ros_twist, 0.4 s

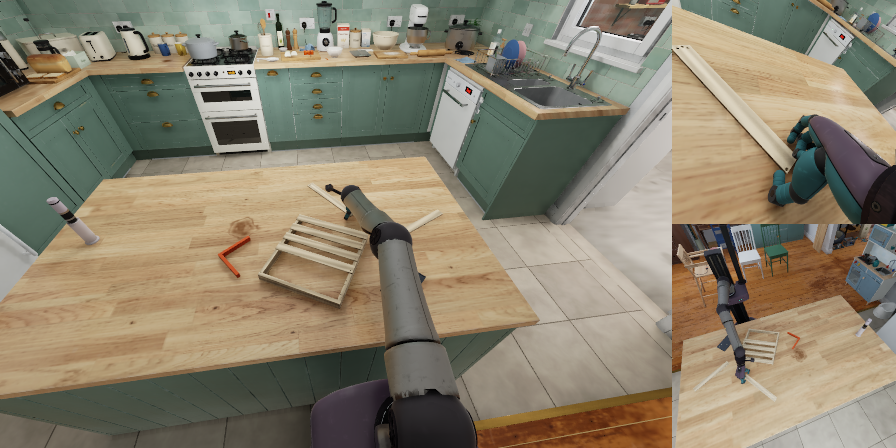R 860 -30 -1, 10 14 -99, 82 -57 0, 28, tips 16 17 107, 16 77 108, 7 44 74, -10 40 66, -21 39 60. Base. Camera 25 143 790, 70 -9 -71, -13 -99 0

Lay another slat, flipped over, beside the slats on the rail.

twist: {linear: {x: -0.001, y: -0.001, z: -0.003}, angular: {x: 0.00, y: 0.00, z: 0.00}}
gripper: {position: 0.028}
thumb: {thumb_x: -0.001, thumb_y: 0.003, thumb_z: 0.001}
index: {index_x: 0.002, index_y: -0.006, index_z: 0.000}
middle: {middle_x: 0.000, middle_y: 0.000, middle_z: 0.000}
ring: {ring_x: 0.000, ring_y: 0.000, ring_z: 0.000}
little: {little_x: 0.000, little_y: 0.000, little_z: 0.000}
cmd_vel: {linear: {x: 0.000, y: 0.000}, angular: {z: 0.000}}
